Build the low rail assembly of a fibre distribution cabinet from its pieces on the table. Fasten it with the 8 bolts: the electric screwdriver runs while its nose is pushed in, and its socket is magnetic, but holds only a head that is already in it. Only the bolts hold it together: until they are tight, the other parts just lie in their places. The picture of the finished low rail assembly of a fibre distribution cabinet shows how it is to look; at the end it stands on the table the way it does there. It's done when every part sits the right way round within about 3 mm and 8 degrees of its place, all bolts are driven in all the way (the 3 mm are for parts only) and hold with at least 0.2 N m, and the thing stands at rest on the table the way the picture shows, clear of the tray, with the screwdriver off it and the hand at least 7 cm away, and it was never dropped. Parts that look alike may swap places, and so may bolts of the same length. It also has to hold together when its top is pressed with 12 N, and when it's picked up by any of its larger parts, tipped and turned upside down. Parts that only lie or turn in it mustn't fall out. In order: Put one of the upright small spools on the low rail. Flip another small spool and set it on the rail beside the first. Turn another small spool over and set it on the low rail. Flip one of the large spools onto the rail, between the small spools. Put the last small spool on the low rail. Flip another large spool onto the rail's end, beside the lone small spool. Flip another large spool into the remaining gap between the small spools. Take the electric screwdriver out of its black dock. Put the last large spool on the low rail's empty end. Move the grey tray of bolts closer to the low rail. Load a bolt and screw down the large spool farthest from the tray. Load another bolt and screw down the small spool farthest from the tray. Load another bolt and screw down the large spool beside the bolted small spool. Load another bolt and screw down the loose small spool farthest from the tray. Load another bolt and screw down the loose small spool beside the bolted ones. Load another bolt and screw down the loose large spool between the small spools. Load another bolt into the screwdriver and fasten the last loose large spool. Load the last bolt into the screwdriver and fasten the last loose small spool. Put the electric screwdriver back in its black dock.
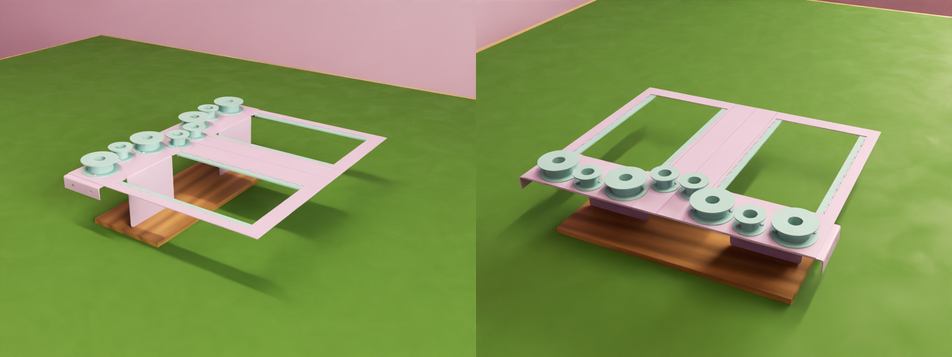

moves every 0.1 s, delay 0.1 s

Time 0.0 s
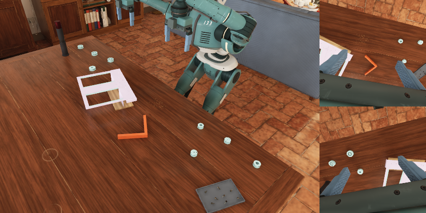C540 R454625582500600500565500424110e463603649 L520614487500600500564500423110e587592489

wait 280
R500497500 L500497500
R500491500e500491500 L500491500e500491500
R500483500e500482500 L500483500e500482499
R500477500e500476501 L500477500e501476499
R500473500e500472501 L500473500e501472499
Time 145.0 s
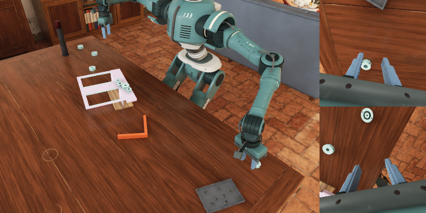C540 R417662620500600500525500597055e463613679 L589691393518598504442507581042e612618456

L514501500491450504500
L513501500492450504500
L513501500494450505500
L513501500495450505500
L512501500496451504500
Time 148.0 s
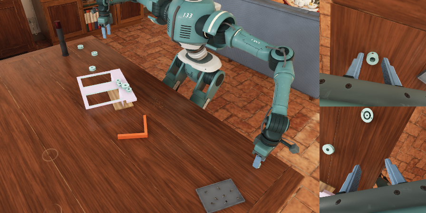C540 R417662620500600500525500597055e463613679 L601695395499600499425499433042e623614463

hold
L500502500
L500501500500501500482
hold
L500500499500500500500
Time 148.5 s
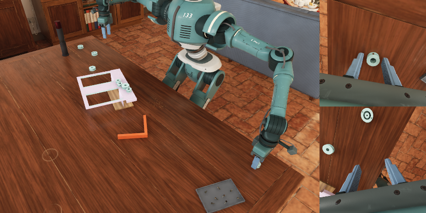C540 R417662620500600500525500597055e463613679 L600697395499600499425499434042e623615463

hold
hold
L500500500
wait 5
L500496500
L500489500
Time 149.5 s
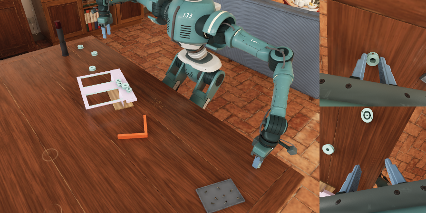C540 R417662620500600500525500597055e463613679 L600697395499600499425499434027e623615463

L499480499
L499471499
L500473499
L501485500
L499497500
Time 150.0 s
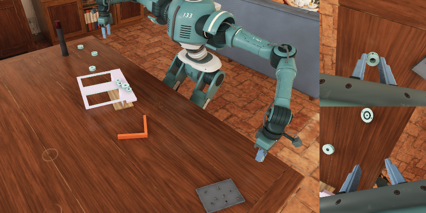C540 R417662620500600500525500597055e463613679 L600686395499600499425498434027e625613465

hold
hold
hold
B500498500
B500494500
B500490500
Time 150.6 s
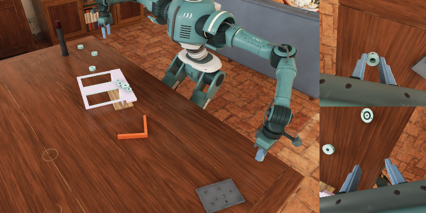C540 R417661620500600500525500597055e462613680 L600686396499600499425499434027e625613466

B500486500
B500483500
B500479500
B500475500
B500472500
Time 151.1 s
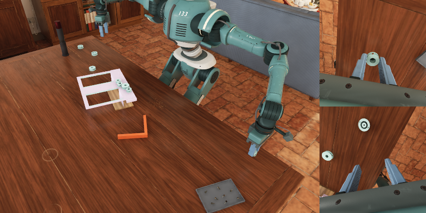C540 R410661628500600500525500597055e456613687 L593686403499600499425499434027e618613473

B500470500
B500467500
B500465500
B499463500
B499462500
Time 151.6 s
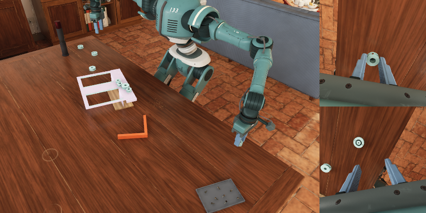C540 R400662640500600500525500597055e447613698 L583686415499600499425499434027e609613484

B500461500
B500461500
B500461500
B500461500
B500462500
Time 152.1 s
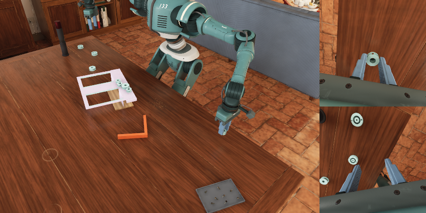C540 R387661656500600500525500597055e433613714 L570686431499600499425499434027e596613499

B500463500
B500465500
B500467500
B500470501
B500472501
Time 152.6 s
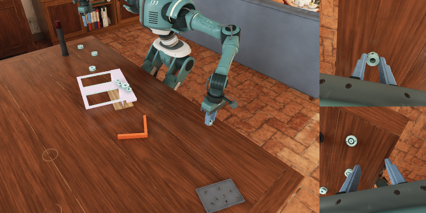C540 R374662670500600500525500597055e421613728 L557686445499600499425499434027e584613514

B500475500
B500478499
B500482500
B500486500
B500491500
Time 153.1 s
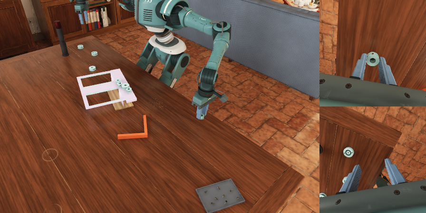C540 R367662679500600500525500597055e413613738 L550686454499600499425499434027e575613524

B500494500
hold
hold
hold
hold
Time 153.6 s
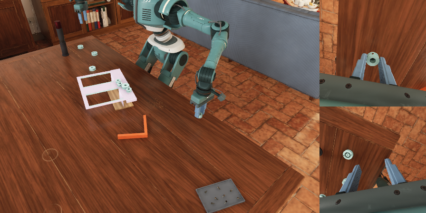C540 R365662680500600500525500597055e411613740 L549686456499600499425499434027e574613526

hold
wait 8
L499500501500501500500
L496500503500504500500
L491499507500508500500
L482497514500515500500
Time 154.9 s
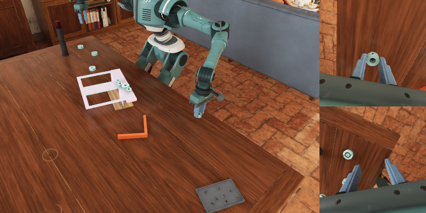C540 R365662680500600500525500597055e411613740 L547686457499600499423499437027e574612526

L474495520500523500500
L467494526500529500500
L462494529501533500500
L460495531501536500500
L458496531500536501500
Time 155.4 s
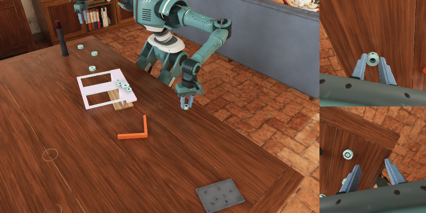C540 R365662680500600500525500597055e411613740 L531683470499600500402499481027e577611528

L457495531500536501500
L457494531501535500500
L458494531501536500500
L459494531500536500500
L459494531500536501500
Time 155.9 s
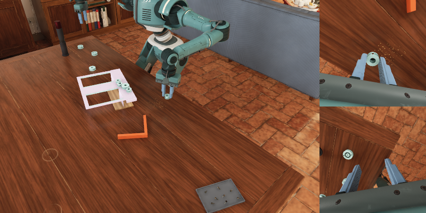C540 R365662680500600500525500597055e411613740 L509680487499600501411499546027e574612526

L460494530500535500500
L459495530501535500500
L458495531501536500500
L458495531500536500500e471508483
L459494531500535500500
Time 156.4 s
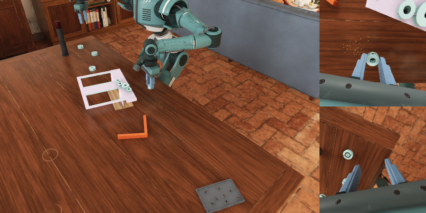C540 R365662680500600500525500597055e411613740 L487677504499600501458499591027e563617519

L459494531500535501500
L459495531501535500500
L460495531500536500500
L460495531500536500500
L461495531500535501500e455503492
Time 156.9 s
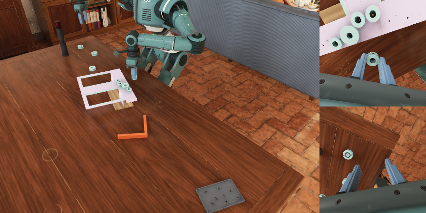C540 R365662680500600500525500597055e411613740 L466674521500600501523499597027e543621511

L461496530501534500500
L463497527500533500500
L467500523500528500500
L480506514500517501500
L492510505
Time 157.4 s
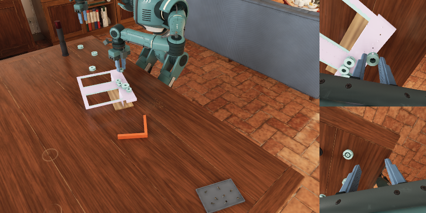C540 R365661680500600500525500597055e411614740 L448673536501600501572499570027e520623509

L499508501
L500503500500500500500
hold
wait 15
L499501500
L498505501
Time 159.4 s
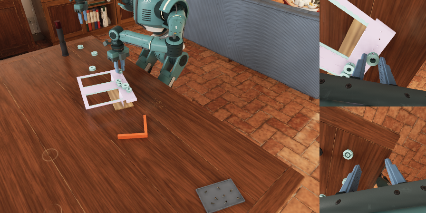C540 R365662680500600500525500597055e411614740 L447676536500600501573499568027e518625510

L498508502
L498509501
L499508500
L500506500
L500503500
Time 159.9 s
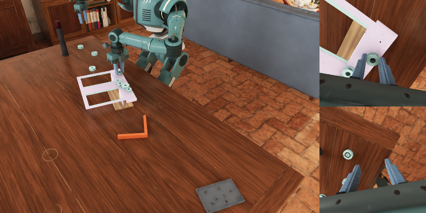C540 R365662680500600500525500597055e411614740 L446679537500600501573499568027e517626510

L500502500
hold
hold
hold
hold
hold
hold
hold
hold
hold
hold
hold
hold
hold
hold
hold
hold
hold
hold
hold
hold
L500501499
hold
L500501499500500500500
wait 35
L500501499500500500515
R502502497500496500500 L500501499500500500508
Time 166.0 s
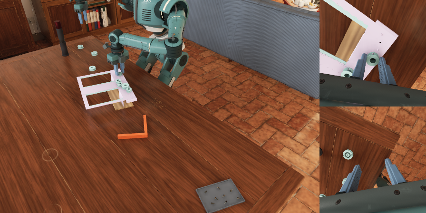C540 R365662680500600500525500597055e411614740 L447680537500600502573499568027e517627510

R504505494499490500500 L500500499
R508510487498480499500 L500495499
R512515480496469499500 L500488499
R516519473495459499500 L505478497
R518522469494452500500 L512470493
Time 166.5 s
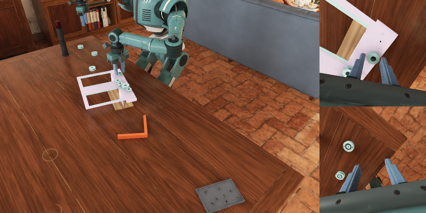C540 R368665675501600497498503600055e410614739 L447678536500600502573499568035e517626510

R519523467493449501500 L523474483
R520523465492448502500 L535486475
R520523465491448503500 L542493469
R521523465491449504500 L543496467
R520523466491449505500 L542496467
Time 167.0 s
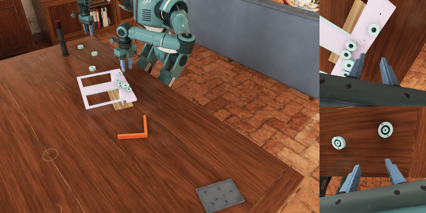C540 R378678657506599487419513557055e402613734 L461668526500600501573499568035e534620509

R520524466490449506500 L543496467e546489512
R518522469490454506500e482502481 L543496467
R515519474491460506500 L543496468
R510514481493471505500 L543496468
R506509487496482504500 L543497468
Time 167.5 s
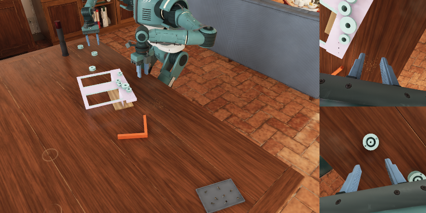C540 R388689640511597478404505474055e392615724 L483665508500600501574499568035e558614516

R503504493498491502500 L544495467
R501501498 L544496467
L543496468
L542497469
L541497469
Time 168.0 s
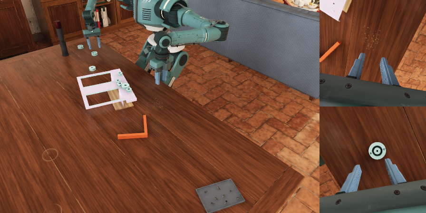C540 R390692637512597477410501457055e389616721 L506663491499600501573499568035e573611525

L541497468
L540497469
L537497471
L524498481
hold
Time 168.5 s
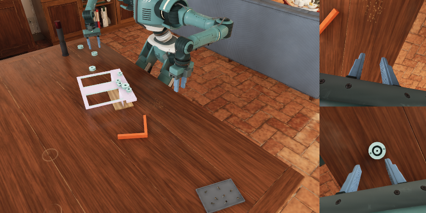C540 R390692637512597477410501457055e390616721 L527662474499600501573500568035e578610529

L501500499
hold
hold
hold
hold
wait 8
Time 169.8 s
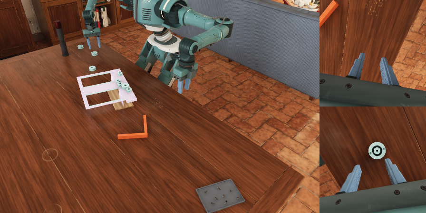C540 R390692637512597477410501457055e390616721 L529662472500600501573500568035e578610529

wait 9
R500500499500499500500
R501500495502496502500e492498490
R502501489505492505500
R505501478510487508500
R508502472514483509500
R507501475513484508500
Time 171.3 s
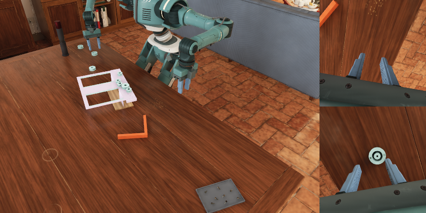C540 R391692632508599485415499447055e383616712 L529661472500600501573500568035e578610529

R505500483509489506500
R502500492504495503500
hold
hold
hold
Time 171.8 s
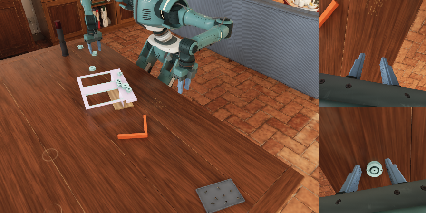C540 R393693624500600500425500434055e376618695 L529662472500600501573500568035e578610529

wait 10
R499501501
R497503504
R494505507
R492507509500499500500
R492508509
